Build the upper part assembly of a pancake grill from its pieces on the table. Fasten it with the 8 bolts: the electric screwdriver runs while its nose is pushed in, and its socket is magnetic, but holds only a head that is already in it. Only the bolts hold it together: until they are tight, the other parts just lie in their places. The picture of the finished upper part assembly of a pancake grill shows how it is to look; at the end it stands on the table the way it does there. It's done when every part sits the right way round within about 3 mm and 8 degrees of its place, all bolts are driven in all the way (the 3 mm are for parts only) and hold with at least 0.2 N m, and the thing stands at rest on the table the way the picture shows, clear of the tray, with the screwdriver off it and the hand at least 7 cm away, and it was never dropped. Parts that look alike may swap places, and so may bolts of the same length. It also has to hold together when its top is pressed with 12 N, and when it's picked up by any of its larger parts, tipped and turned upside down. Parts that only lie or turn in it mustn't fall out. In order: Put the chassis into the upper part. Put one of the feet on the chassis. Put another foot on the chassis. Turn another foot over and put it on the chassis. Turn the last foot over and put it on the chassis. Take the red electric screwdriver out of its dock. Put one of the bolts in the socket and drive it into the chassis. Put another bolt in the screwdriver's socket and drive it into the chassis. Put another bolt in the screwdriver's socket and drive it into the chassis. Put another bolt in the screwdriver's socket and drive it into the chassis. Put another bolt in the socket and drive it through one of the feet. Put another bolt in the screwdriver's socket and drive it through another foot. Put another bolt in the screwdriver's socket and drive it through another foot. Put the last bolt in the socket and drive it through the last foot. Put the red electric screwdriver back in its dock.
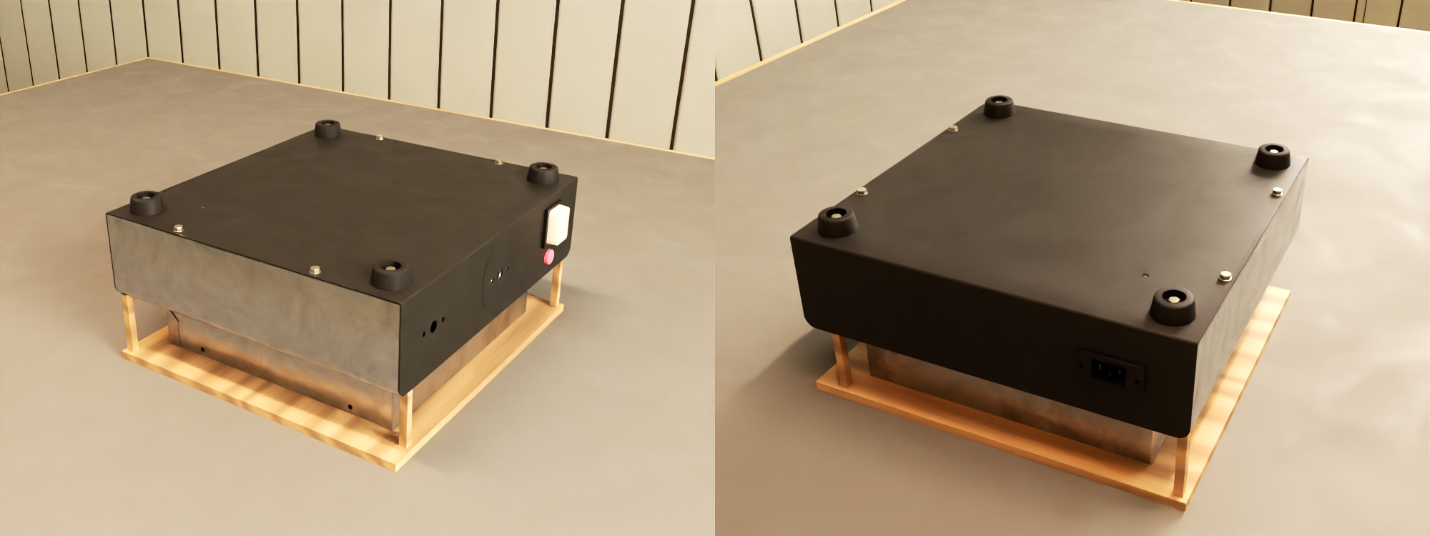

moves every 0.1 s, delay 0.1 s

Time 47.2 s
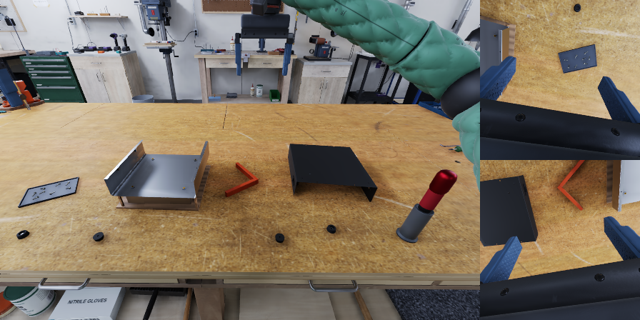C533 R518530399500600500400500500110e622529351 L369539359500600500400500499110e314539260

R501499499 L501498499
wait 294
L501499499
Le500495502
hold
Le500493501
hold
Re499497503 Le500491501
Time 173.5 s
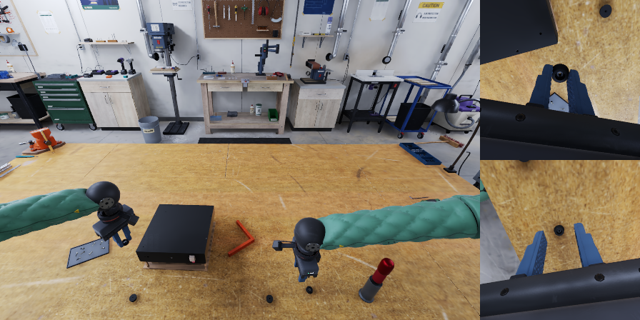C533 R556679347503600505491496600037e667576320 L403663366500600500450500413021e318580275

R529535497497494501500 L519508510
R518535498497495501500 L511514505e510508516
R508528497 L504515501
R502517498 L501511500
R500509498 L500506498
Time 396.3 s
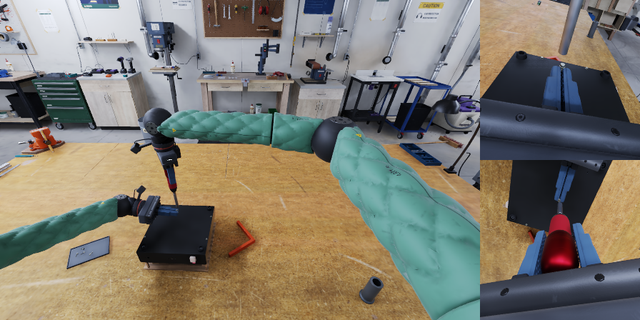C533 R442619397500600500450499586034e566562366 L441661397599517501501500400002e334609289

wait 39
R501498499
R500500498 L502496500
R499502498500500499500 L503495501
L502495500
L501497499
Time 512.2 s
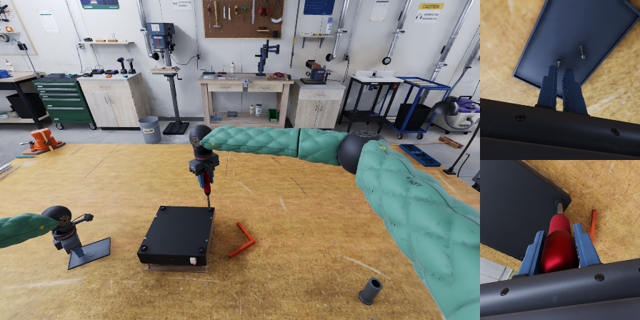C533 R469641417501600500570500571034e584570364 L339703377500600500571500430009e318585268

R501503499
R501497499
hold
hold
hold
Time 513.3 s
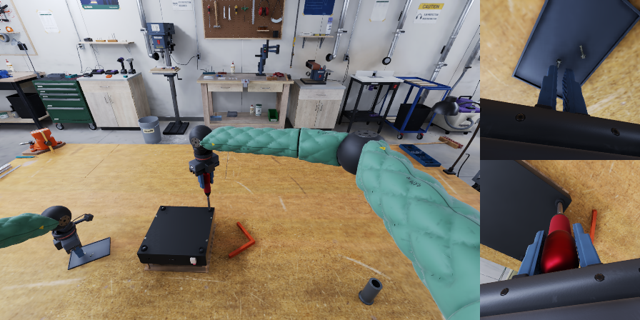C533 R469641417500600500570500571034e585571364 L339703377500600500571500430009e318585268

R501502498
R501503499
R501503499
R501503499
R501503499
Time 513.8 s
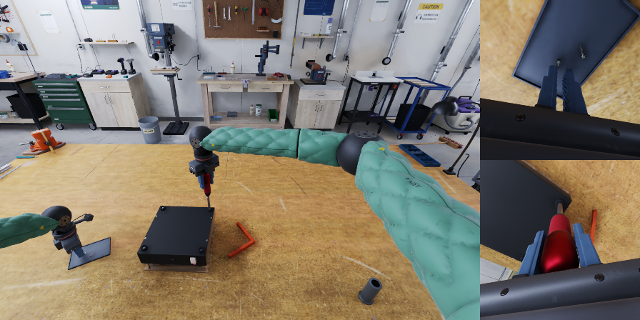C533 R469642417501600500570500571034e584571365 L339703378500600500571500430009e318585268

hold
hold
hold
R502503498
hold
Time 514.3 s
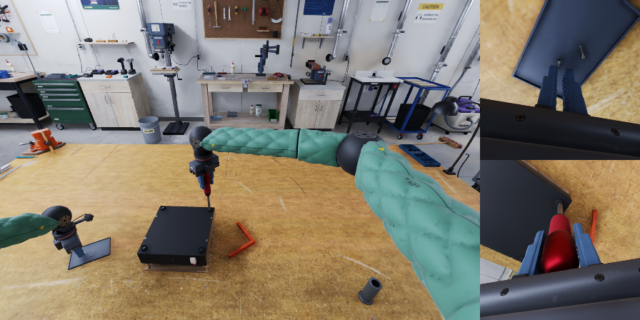C533 R469642418501600500570500571034e584571365 L339703378500600500571500430009e318585268

hold
hold
hold
hold
hold
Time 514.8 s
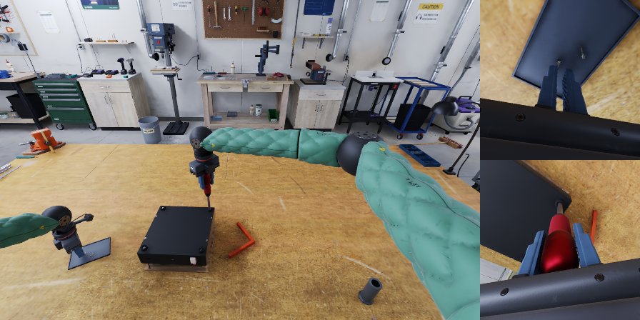C533 R469642417500600500570500571034e584571365 L339703378500600500571500430009e318585268

hold
hold
R501502498
R501503499
hold
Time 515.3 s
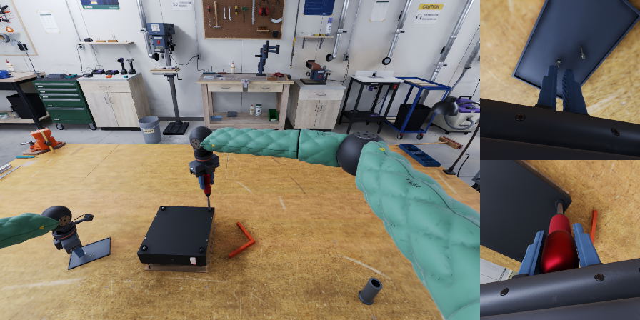C533 R469643417500600500570500571034e584571365 L339703378500600500571500430009e318585268

hold
hold
hold
hold
R501503498
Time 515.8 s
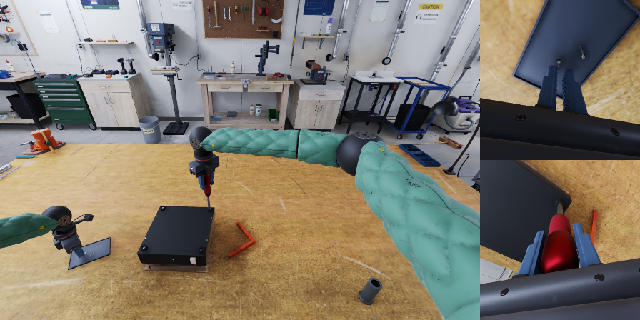C533 R469643418501600500570500571034e584572365 L339703378500600500571500430009e318585268

hold
hold
hold
hold
hold
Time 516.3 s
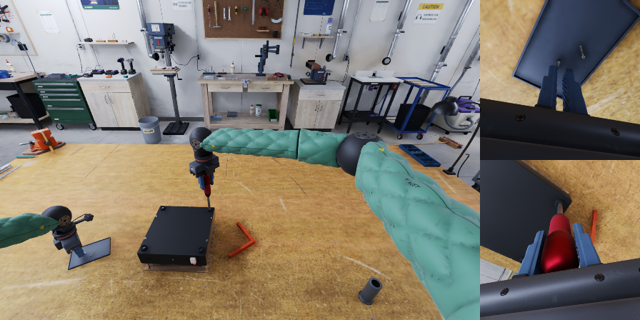C533 R469643417501600500570500571034e584572365 L339703378500600500571500430009e318585268

hold
R501503498
hold
hold
hold
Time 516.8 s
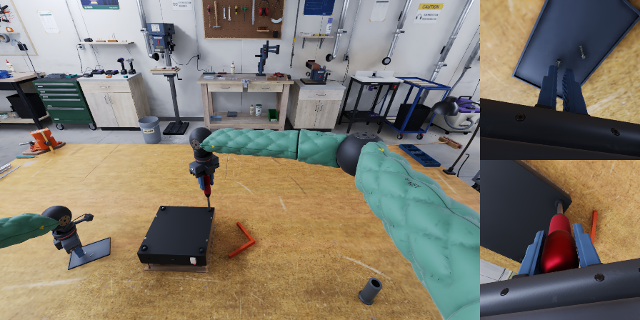C533 R469643417501600500570499571034e584572365 L339703378500600500571500430009e318585268

R502503499
hold
hold
hold
hold
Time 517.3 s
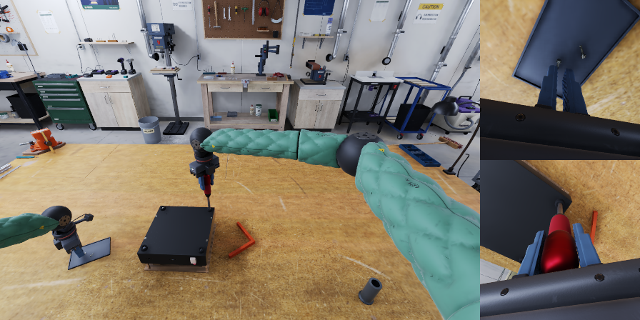C533 R469643418500600500570500571034e584572365 L339703378500600500571500430009e318585268

hold
hold
hold
hold
hold
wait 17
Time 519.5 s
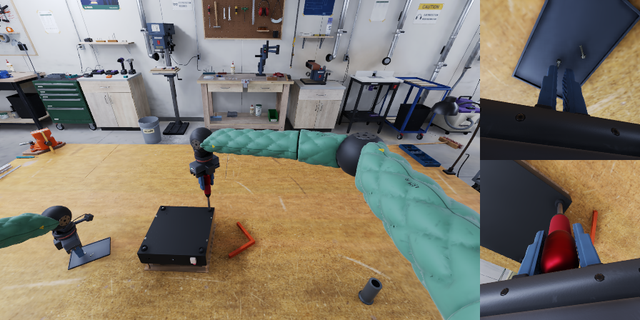C533 R469643418500600500570500571034e584572365 L339703378500600500571500430009e318585268

hold
hold
hold
hold
hold
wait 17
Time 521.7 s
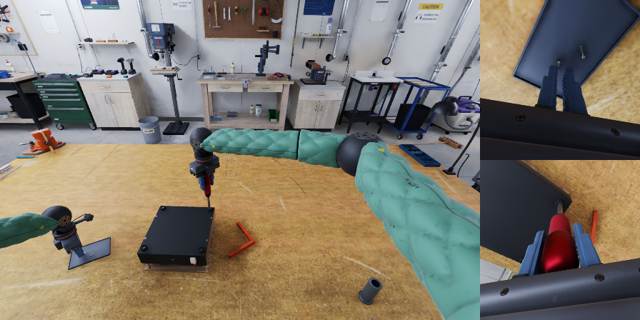C533 R469643418500600500570500571034e584572365 L339703378500600500571500430009e318585268

hold
hold
hold
R501501499 L500500500
R501497498 L499504501500502500500
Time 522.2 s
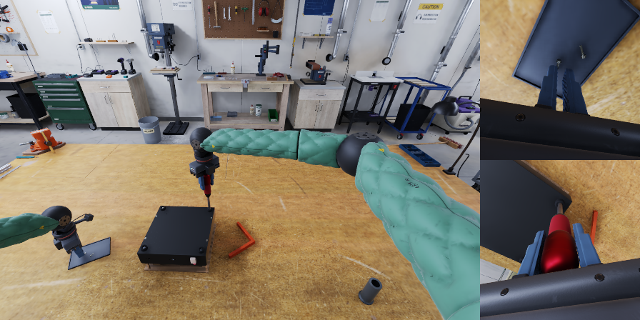C533 R469643418500600500570500571034e584572365 L339703378500600500571500430009e318585268

R501493498 L498507501
R501491498 L499507499
R501487499 L500503498
R501485498
R502489498
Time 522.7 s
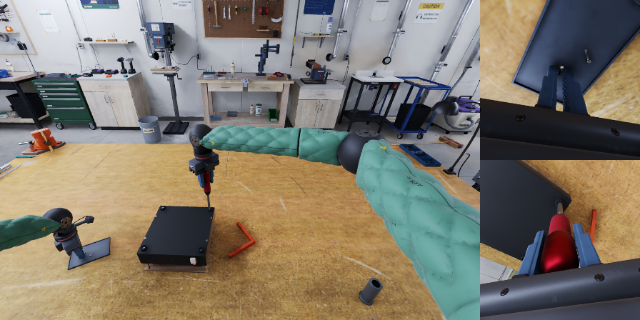C533 R469640417500600500570500571034e585570364 L338706378500600500570500429009e319586269

hold
L501499500
R501498499 L501499500
L501498500501500500491
hold
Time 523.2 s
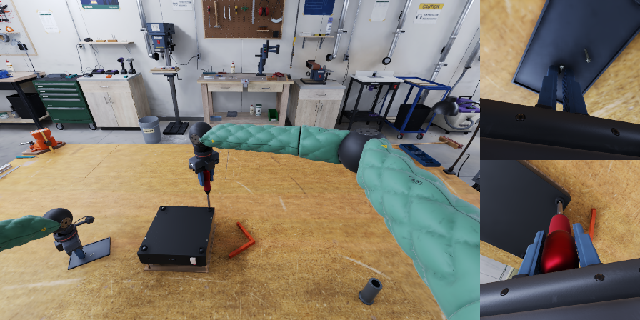C533 R469638417500600500570500571034e585569364 L338707378500600500570500429009e319586269

hold
hold
R501498499
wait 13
R501496498 L501496498
R501491498 L501489498
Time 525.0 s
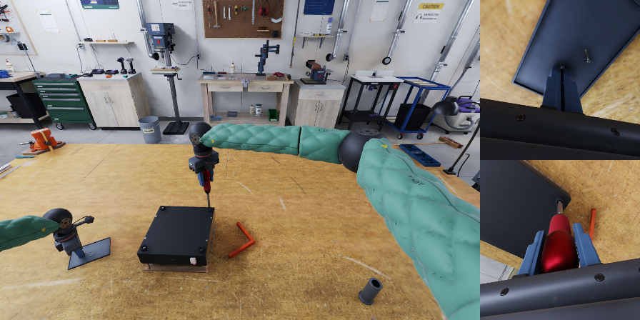C533 R469638417501600500570500571034e585569364 L338706378500600501570501429002e319586269

R500486497500499500500 L502479499499502498500
R497481493500498500500 L504469499497506493500
R493479487500498500500 L509462498496511488500
R489478482500497500500 L518454498496514483500
R486479478500496500500 L529452499496516480500
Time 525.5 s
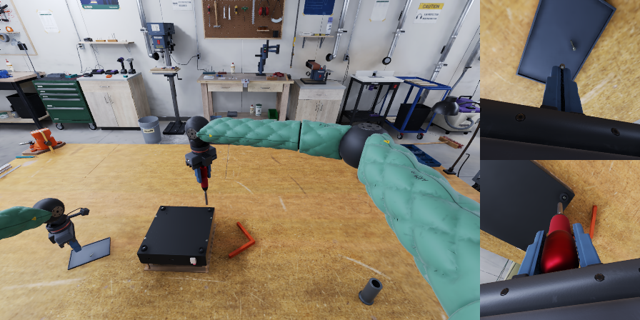C533 R467631413501600500569500573034e585566364 L340693377512599496561490421002e317583266

R485480476500496501500 L540459499496516479500
R485482475500495501500 L548467500497514480500
R485484475500495500500 L554472501499513481500
R484485474500496500500 L556477501500513480500e509510522
R484485473500496500500 L557479501500513478500
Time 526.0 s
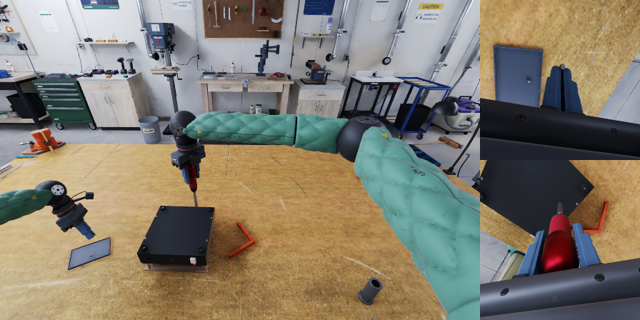C533 R458622401500600500562500578034e581561365 L364674378543589485530470410002e318582268

R484485474500496500500 L558480501501513477500
R484487473500496500500 L558481500503513477500
R483488473500496500500 L557482500504512476500
R484489473499495500500 L557484501504511475500
R484491473499495500500 L558486501505509475500e517526525
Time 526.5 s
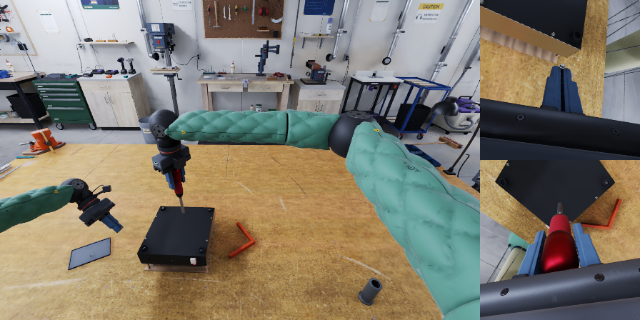C533 R449617387501600500556500583034e575558366 L393665379571565474494469405002e322588275

R484494473500495501500 L558488501505508477500
R487499478 L555492501505506480500
R492507485500498500500 L556497499506506479500
R497511492500498500500 L555499497507505478500
R500511497 L551501493506504479500e521535516
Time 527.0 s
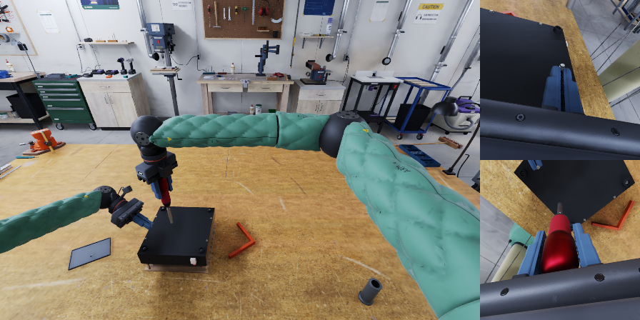C533 R442618377500600500550500586034e569559366 L424662380588535468471487405002e329602285

R501507498 L544502491505503482500
L534502490503501489500
L521500492501500495500
R501497498 L509499495
hold
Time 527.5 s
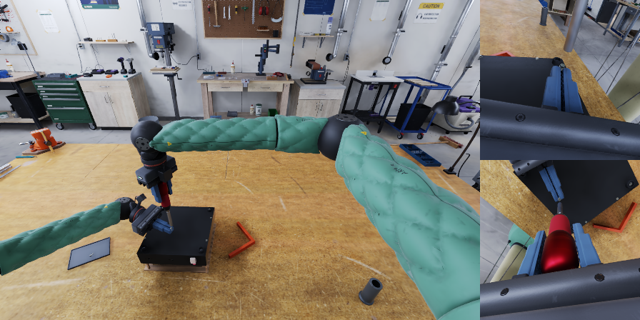C533 R442621376500600500550500587034e568560366 L441663377593516467466500406002e335613287

hold
hold
hold
hold
hold
hold
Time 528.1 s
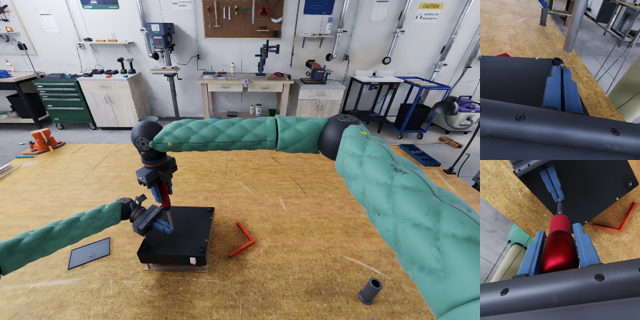C533 R442621376500600500550500587034e569560366 L441663377593516467466499406002e335613287

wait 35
R501498499 L501498499
R501500499 L502496499
R500501499 L502494499
R500502499 L502494498
R500501499 L502494498
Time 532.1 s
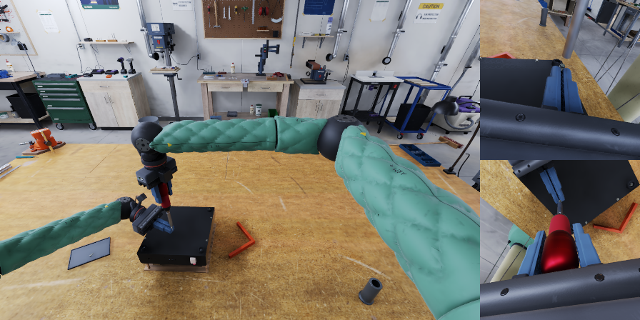C533 R442622376500600500550500587034e568561366 L441662377593517467466499406002e335613287

R500500499
hold
hold
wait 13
L501496498
hold
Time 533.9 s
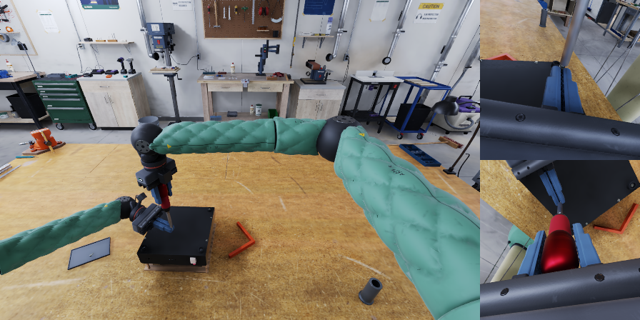C533 R441623376500600500550500587034e568561366 L442661377593516467466499406002e335613287

L501497498
hold
hold
hold
Le506508503
hold
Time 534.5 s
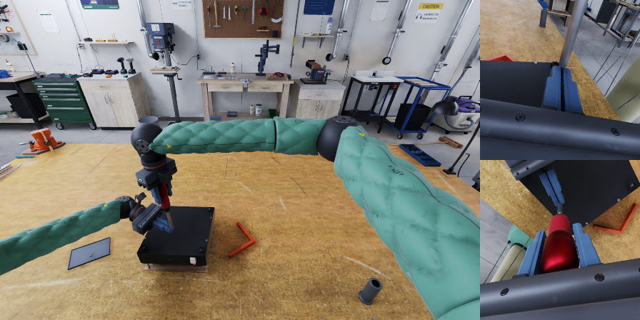C533 R441622376500600500550500587034e568561366 L442660376593517467466499406002e335612287

L501497499
L501497499
hold
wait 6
R501498499501494500500
R501498499501486500500
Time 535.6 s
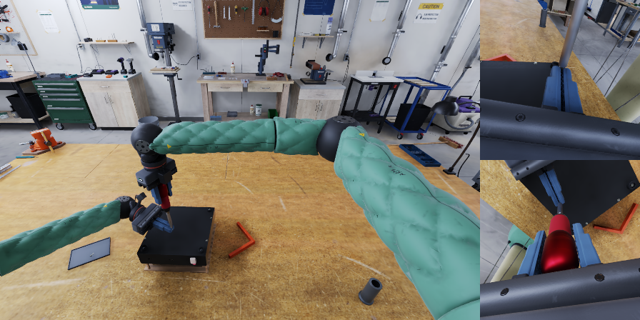C533 R441623376500600500550500587034e568561366 L442660376593517467466499406002e335613286

R501498499500481500500
R502498499500480500500
R501498499501479500500
R501498499501479500500
R501498499500479500500
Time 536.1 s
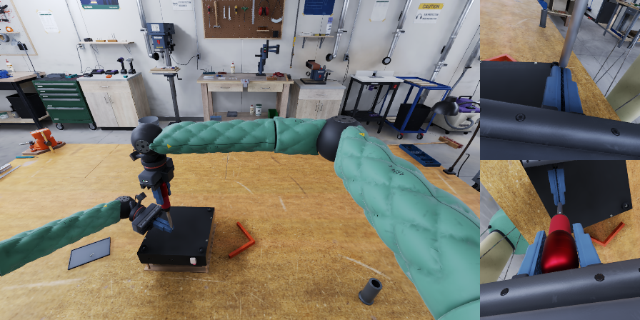C533 R441623376500600500519500598034e568561366 L442660376593517467467499406002e335613286

R501498499500480500500
R501498499501480500500
R501498499501480500500
R501498499501479500500
R501498499500479500500 L501497498
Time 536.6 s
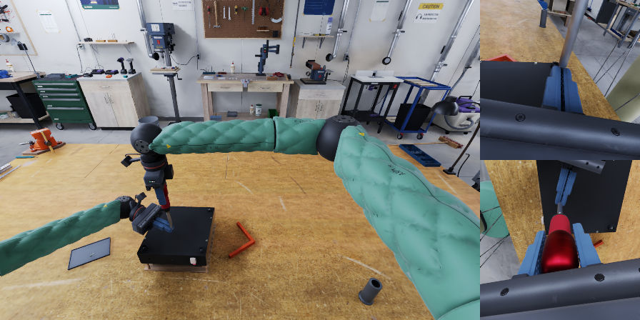C533 R441623376500600500481500598034e568561366 L442660376593517467467499406002e335613286

R501498499500479500500
R501499499501479501500 L501498499
R502499499501480501500
R501499499501480500500
R501498499501485500500
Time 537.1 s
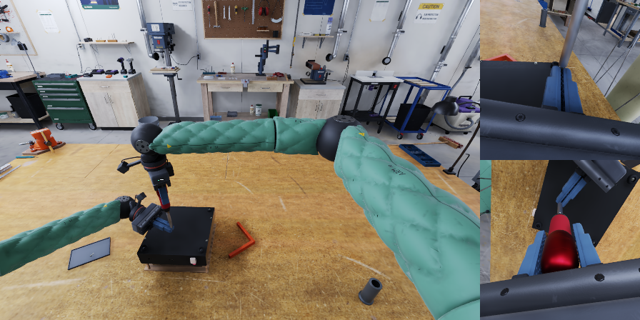C533 R441623377500600500445500583034e568561366 L442660376593517467467499406002e335613286

hold
hold
hold
hold
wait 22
R501499499501504500500
